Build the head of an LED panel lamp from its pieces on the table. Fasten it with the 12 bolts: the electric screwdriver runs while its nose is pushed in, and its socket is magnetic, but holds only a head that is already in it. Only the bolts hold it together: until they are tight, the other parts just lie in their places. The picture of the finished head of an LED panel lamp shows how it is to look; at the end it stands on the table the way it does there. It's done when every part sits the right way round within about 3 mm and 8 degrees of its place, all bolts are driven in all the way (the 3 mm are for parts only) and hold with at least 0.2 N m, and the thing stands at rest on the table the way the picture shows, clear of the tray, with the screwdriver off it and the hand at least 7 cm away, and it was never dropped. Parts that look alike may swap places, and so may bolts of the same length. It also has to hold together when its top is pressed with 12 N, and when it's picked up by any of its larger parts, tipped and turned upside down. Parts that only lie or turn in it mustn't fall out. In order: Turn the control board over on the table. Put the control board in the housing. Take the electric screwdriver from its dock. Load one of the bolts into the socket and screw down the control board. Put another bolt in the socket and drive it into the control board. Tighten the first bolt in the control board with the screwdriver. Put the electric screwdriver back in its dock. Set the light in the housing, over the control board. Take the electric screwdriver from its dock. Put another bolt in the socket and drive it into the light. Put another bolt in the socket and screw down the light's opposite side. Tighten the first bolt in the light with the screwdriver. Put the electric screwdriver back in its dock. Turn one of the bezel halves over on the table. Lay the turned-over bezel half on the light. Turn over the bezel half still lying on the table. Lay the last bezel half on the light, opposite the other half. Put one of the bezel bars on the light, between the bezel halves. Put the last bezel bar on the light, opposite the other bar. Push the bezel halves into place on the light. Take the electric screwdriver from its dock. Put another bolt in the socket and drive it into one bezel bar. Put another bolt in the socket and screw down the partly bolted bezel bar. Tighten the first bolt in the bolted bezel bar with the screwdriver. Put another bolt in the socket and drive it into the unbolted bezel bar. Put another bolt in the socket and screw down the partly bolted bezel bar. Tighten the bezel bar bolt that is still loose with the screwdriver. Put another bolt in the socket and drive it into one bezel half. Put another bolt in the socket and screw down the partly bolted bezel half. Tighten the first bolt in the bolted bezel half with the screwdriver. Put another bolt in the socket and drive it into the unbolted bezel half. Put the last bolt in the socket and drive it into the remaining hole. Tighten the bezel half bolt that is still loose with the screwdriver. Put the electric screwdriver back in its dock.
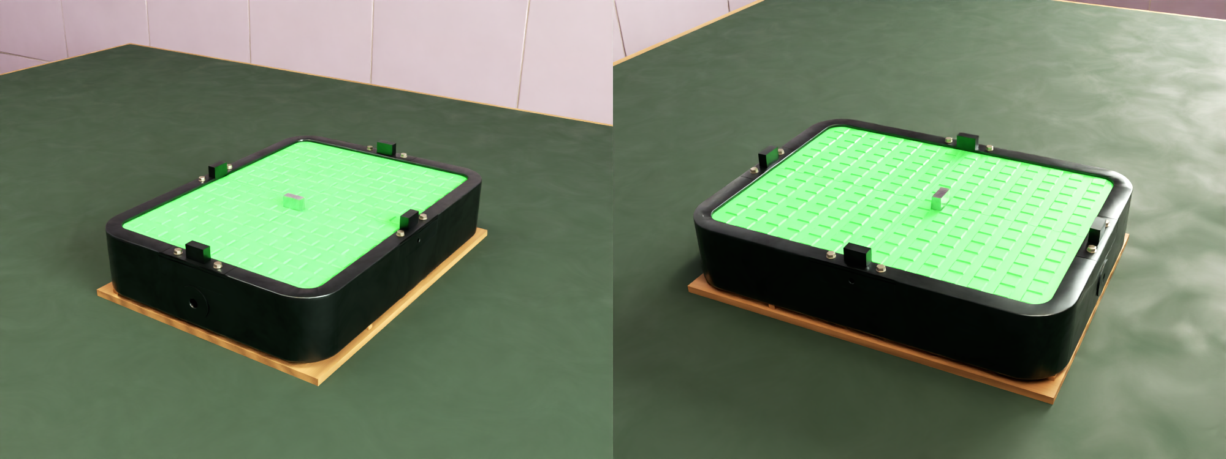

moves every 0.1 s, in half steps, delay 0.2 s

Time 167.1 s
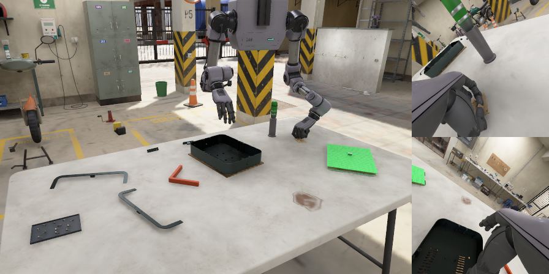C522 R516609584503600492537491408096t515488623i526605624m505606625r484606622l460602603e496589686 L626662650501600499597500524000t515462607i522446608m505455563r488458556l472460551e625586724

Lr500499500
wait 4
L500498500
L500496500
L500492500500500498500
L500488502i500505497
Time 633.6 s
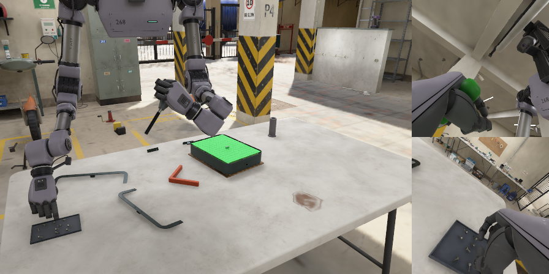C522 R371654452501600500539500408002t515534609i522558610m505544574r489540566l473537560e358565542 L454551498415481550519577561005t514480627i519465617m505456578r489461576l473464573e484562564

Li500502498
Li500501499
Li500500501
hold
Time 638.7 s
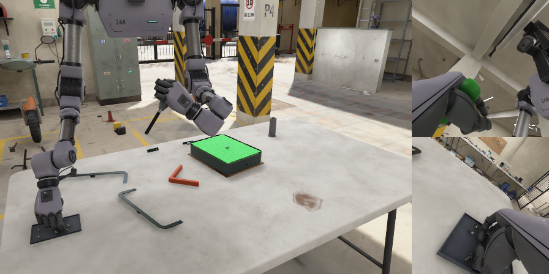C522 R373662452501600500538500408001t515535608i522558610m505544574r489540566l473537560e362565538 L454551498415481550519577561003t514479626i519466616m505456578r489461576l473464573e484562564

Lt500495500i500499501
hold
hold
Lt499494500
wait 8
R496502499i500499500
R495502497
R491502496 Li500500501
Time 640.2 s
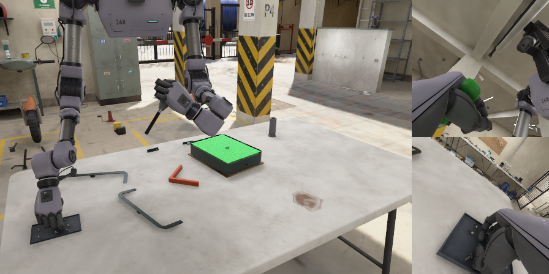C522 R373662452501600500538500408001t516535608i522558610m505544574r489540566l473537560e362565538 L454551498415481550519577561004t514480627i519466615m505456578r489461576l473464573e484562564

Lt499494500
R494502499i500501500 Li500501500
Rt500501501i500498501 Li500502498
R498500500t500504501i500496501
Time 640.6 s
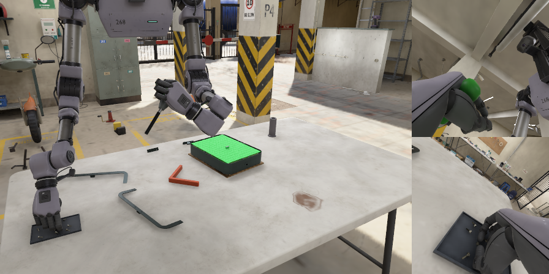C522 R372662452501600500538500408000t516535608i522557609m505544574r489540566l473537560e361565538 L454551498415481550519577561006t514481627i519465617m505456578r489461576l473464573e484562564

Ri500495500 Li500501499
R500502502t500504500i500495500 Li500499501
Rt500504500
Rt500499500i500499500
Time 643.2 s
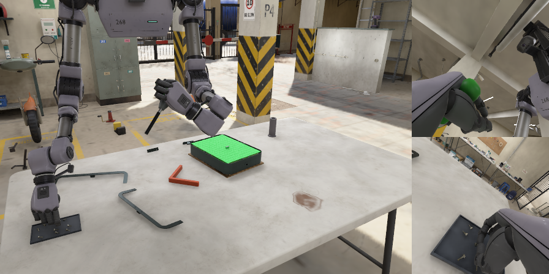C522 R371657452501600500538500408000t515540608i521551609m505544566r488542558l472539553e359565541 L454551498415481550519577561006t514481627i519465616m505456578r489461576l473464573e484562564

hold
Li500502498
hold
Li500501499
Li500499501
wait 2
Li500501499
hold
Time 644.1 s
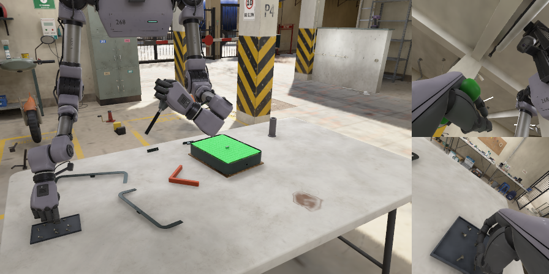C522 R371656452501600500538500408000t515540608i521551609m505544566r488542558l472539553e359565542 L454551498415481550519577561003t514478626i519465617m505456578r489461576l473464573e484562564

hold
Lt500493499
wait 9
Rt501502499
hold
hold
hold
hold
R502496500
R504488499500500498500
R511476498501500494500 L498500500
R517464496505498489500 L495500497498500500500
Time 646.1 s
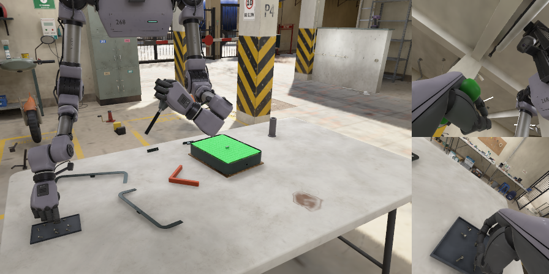C522 R372655452501600500538500408000t515540608i521550609m505544566r488542558l472539553e359565543 L454551498415481550519577561003t514478626i519465617m505456578r489461576l473464573e484562564

R530454495508496483500 L491502494496498499500
R543446492512494476500 L492502492
R553442492515494471500 L492502490496498501500
R558442489516492467500 L492504492
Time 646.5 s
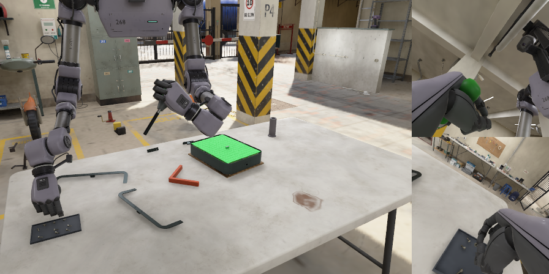C522 R379646451513599506540500409000t515540608i521550609m505544566r488542558l472539553e356565543 L452552497415482549518578560003t514478626i519465617m505456578r489461576l473464573e483562563

R562444490517492465500 L490504491494498499500
R562444490517492465500 L490504491494498499500
R560446490517492465500t502503499 L490504491
R561444488517492465500i500496498 L490504491496498501500
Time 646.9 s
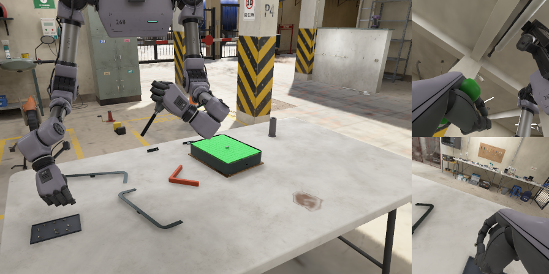C522 R392633450535592518545500411000t515540608i521550609m505544566r488542558l472539553e354564538 L450553495414483549517579558003t514478626i519465617m505456578r489461576l473464573e482561560

R561446488517492465500 L490504489
R561446488517492465500t501503499 L492504490494498499500
R558446489517492465500 L492504492494498499500
R556444489517492465500 L490504491t499496500
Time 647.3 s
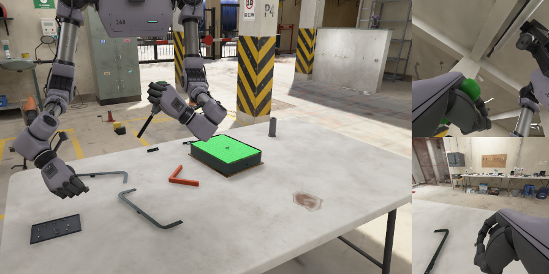C522 R406621448555578530550498414000t516540608i521550609m505544566r488542558l472539553e356562530 L448554493414483548516581557003t514478626i519465617m505456578r489461576l473464573e480560558

R557444487517492465500 L490504491496498499500
R559442486515494464500i500497497 L490502489494498501500
R561442488515494464500t501503499 L492504492
R562446492516492467500 L492504492496498499500
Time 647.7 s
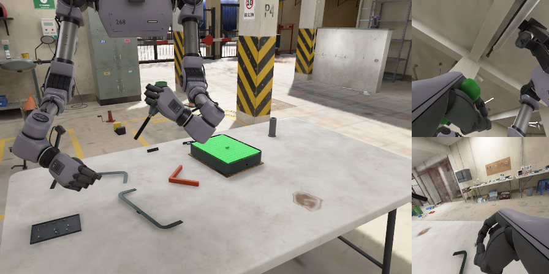C522 R419608446571558541554494416000t516540608i521550609m505544566r488542558l472539553e359559522 L446555492413484547514583555004t514479626i519465617m505456578r489461576l473464573e480559555

R562446492516492467500 L492504492496498499500
R564446491516492467500 L492502492494498499500
R551458492513494472500 L493502494
R528476496
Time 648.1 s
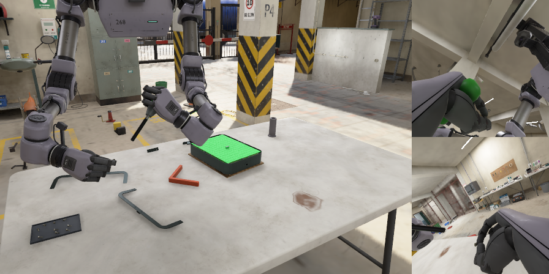C522 R432596444579534551557490418000t516540608i521550609m505544566r488542558l472539553e366556514 L444556490413485547514584553004t514479626i519465617m505456578r489461576l473464573e479558553

R506494499503500495500
hold
R500500498500500500500
hold
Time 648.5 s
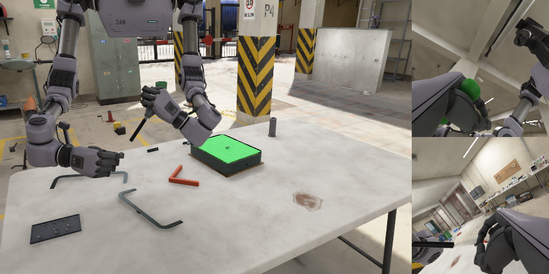C522 R436593444581526553557489419000t516540608i521550609m505544566r488542558l472539553e368555511 L444556490413485547514584552004t514479626i519465617m505456578r489461576l473464573e479558552

R500500500
hold
Li500500501
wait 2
Li500502498
hold
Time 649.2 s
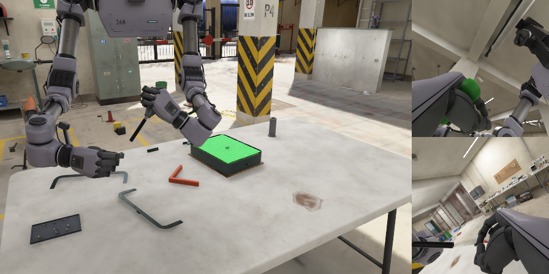C522 R436593444580527553557489419000t516540608i521550609m505544566r488542558l472539553e368555511 L444556490413485547514584552004t514479626i520464617m505456578r489461576l473464573e479558552

Li500501499
Li500499501
hold
hold
Li500501499
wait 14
Lt500495500
R500500500499500498500
R500498500497502495500
R500496502494506490500
R501494506491510486500
R503494511488514481500
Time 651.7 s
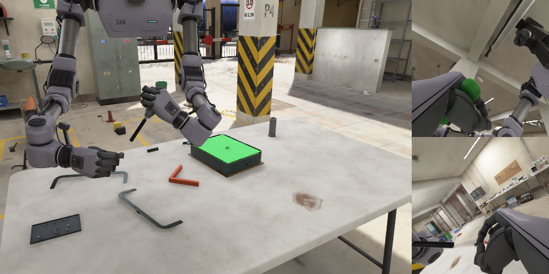C522 R436592444582525552556486418000t516540608i521550609m505544566r488542558l472539553e367555512 L444556490413485547514584552004t514479627i519465617m505456578r489461576l473464573e479558552

R507492514485518476500
R507492514484518473500 Li500500501
R505492514484516473500
R504494509487514476500 Li500500499
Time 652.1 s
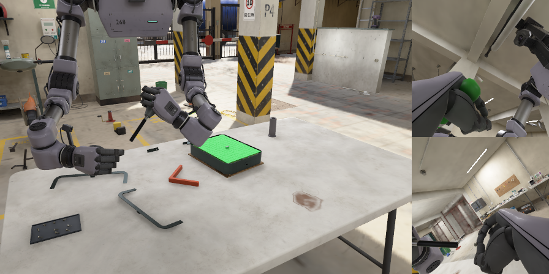C522 R437590446590517540544470415000t516540608i521550609m505544566r488542558l472539553e365558518 L444556490413485547514584552004t514479627i519465617m505456578r489461576l473464573e479558552

R502496507490512481500 Li500502498
R503498505495508488500 Li500501499
Li500500501
hold
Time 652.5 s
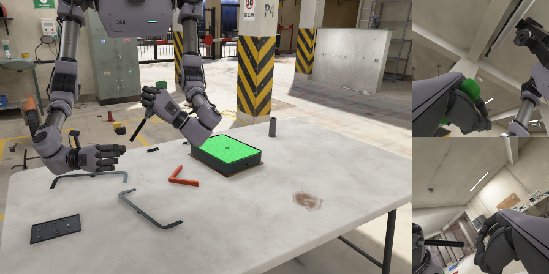C522 R438589447595506530530457415000t516540608i521550609m505544566r488542558l472539553e366559519 L444556490413485547514584552004t514479627i519465617m505456578r489461576l473464573e479558552

R500498500 Li500501500
Li500502498
hold
Li500500499
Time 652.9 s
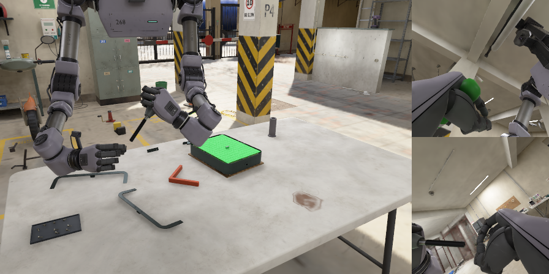C522 R438589447595505529529456415000t516540608i521550609m505544566r488542558l472539553e366559520 L444556490413485547514584552005t514479627i520464618m505456578r489461576l473464573e479558552

Li500499501
hold
hold
Li500501499
Li500502499
Li500501499
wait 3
Li500500501
hold
hold
Li500502498
Lt501494500
Li500501499
Li500499501
R500500500500502500500 Lt500494500
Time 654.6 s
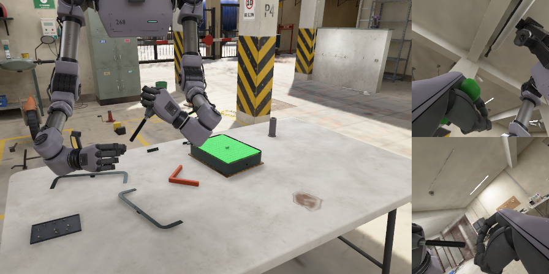C522 R438589447595505529529456415000t516540608i521550609m505544566r488542558l472539553e366559520 L444556490413485547514584552004t514479627i519465617m505456578r489461576l473464573e479558552

R501498502501504502500
R502496507503506505500 Li500501499
R504496509504508507500
R505494512506510508500
R506492510506510508500
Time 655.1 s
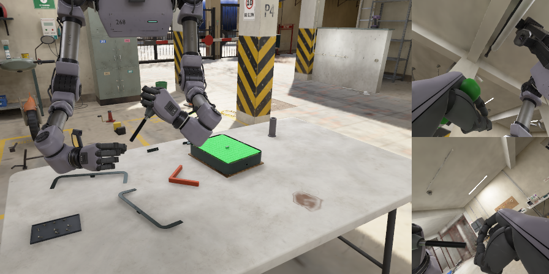C522 R439588448596507526527458413000t516540608i521550609m505544566r488542558l472539553e364561525 L444556490413485547514584552005t514480627i520464617m505456578r489461576l473464573e479558552

R504492509504510507500
R502494507502510507500 Li500500501
R501496506502510507500
R503496505502510507500
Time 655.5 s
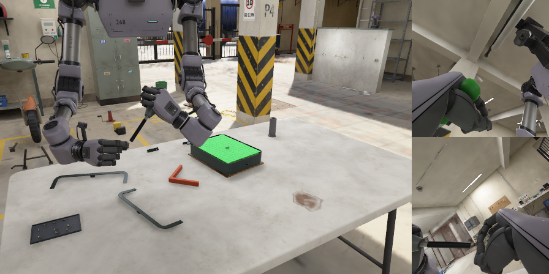C522 R440587450597512520523463410000t516540608i521550609m505544566r488542558l472539553e363564534 L444556490413485547514584552005t514480627i520465617m505456578r489461576l473464573e479558552

R503496503501508506500 Li500502498
R501498502499508506500
R500498500499508506500 Li500501499
R501498502501506504500 Lt499494500i500499501
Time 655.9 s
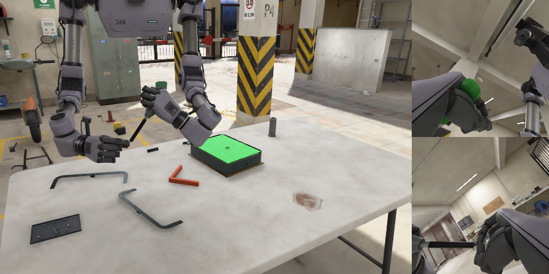C522 R440586451598517514519465408000t516540608i521550609m505544566r488542558l472539553e363565540 L444556490413485547514584552005t514480627i519465617m505456578r489461576l473464573e479558552

R502496500501506504500
R502498499501506504500
R502500499501506504500 Li500501499
R504500501501506504500 L500500498500500500500
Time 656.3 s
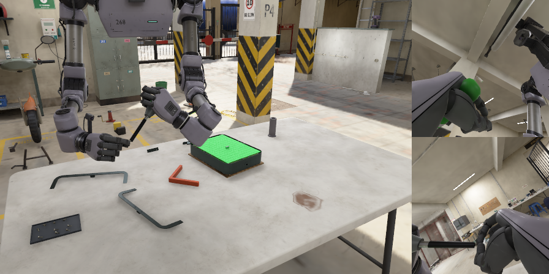C522 R440586451598520509515466407000t516540608i521550609m505544566r488542558l472539553e364566543 L444556490413485547514584552006t513481627i520464618m505456578r489461576l473464573e479558552

R502498500499506504500
R502498500499506504500
R502498500501506504500
R501498502501506504500 Lt501493499
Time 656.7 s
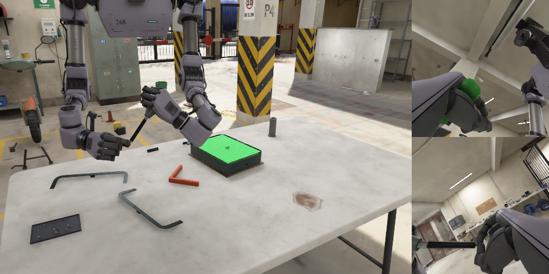C522 R440586450597523505513467407000t515540608i521550609m505544566r488542558l472539553e365566546 L444556490413485546513584552006t513481627i520464617m505456578r489461576l473464573e479558552

R501498502501506506500
R500498500501508506500 L498500500
R500498500501510506500 Lt500495500
R500500502500510508500
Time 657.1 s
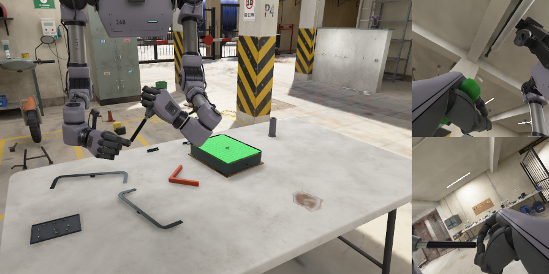C522 R441586451596527501510468406000t515540608i521550609m505544566r488542558l472539553e368567549 L444556490413485546513584552004t514479626i520464617m505456578r489461576l473464573e479558552

R500498502500508508500
R500498502501508506500
R498498501501506504500
hold
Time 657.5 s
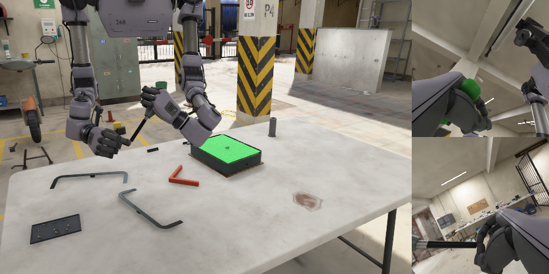C522 R440586451595532494505468405000t516540608i521550609m505544566r488542558l472539553e371567554 L444556490413485546513584552004t514479627i520464617m505456578r489461576l473464573e479558552

hold
hold
hold
hold
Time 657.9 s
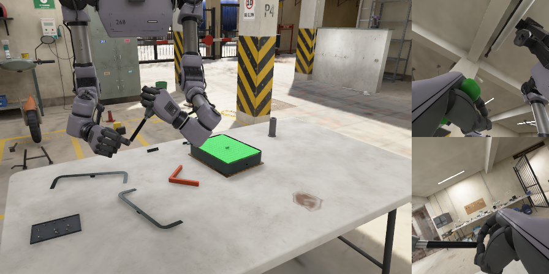C522 R440586451594534493504469405000t516540608i521550609m505544566r488542558l472539553e371567555 L444556490413485546513584552004t514479627i520464617m505456578r489461576l473464573e479558552

hold
hold
Lt499494500
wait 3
R500500500500502500500
hold
R500498500500502502500t501502500i500497498 Lt500494500
R498500500t501501500 Li500500501
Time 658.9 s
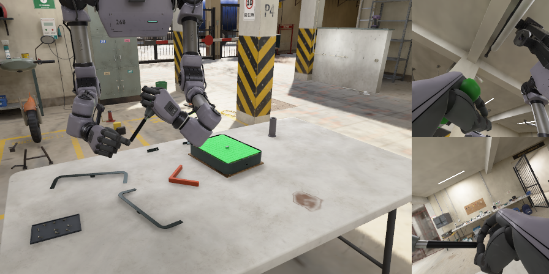C522 R440586451594533492503469405000t516540608i521550609m505544566r488542558l472539553e372567555 L444556490413485547513584552005t513480627i520464617m505456578r489461576l473464573e479558552

R498500500500502502500m500500501r500500501
R496502499501502502500l500500501
R497502497i500498499 Lt501493499i500502498
R497504495500502502500t500501500m500500501r500500501
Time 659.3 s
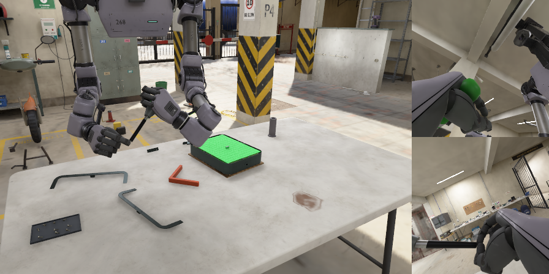C522 R440586451593535491502469405000t516540608i521550609m505544566r488542559l472539553e372567556 L443556490413485547513584552006t513481627i520463618m505456578r489461576l473464573e479558552

Rl500499501
Rm500500501 Lt500495500i500499500
Rm500500501r500499501
Rm500500501
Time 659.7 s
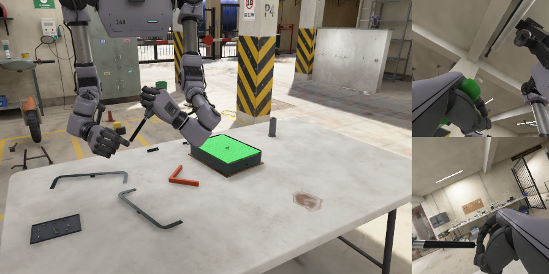C522 R439587450593536490501469405000t516539609i521550609m505544567r488542560l473539554e372567556 L444556490413485547513584553002t514478626i519465617m505456578r489461576l473464573e479558552

Rl500500501 Li500501500
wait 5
Rt501502499
Ri500499499
Rm500500501
hold
hold
hold
hold
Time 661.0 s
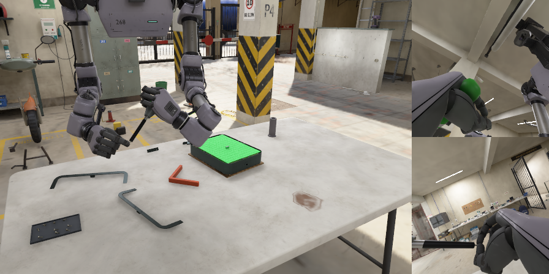C522 R439587450593536490501469405000t516539609i521550609m505544569r489541561l473538556e372567556 L444556490413485547513584553004t514479627i520464617m505456578r489461576l473464573e479558552

hold
R500502500
Rt500501500i500499500
Rt500499500i500501500
hold
Rt500498500
Rt500497500i501505500m500500502r500500502l500500501 L500498500498500500500
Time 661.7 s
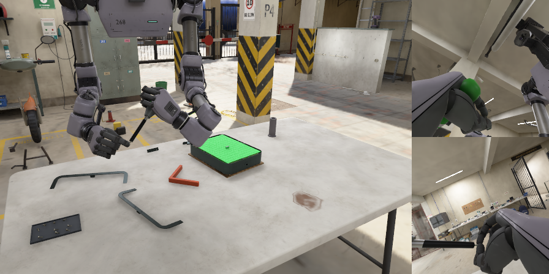C522 R439587450593536490501469405000t516539609i521551609m505544569r489541561l473538556e372567556 L444556490413485546513584553004t514479627i520464617m505456578r489461576l473464573e479558552

Rt500496499i501507500m500500503r500500503l500499502
Rm500500503r500500504l500499503
Rt500499500m500500503
Rl500500502
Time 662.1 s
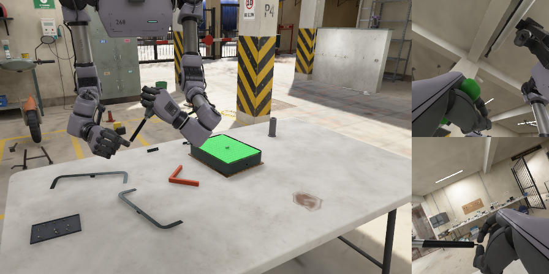C522 R439587450593536490501469405000t516535608i522557609m505544572r489541563l473538557e372567556 L444556490413485546513584552004t514479627i520464617m505456578r489461576l473464573e479558552

Rr500500501
R497502495
R496504493
R493510488500498502500 L500502498500500498500
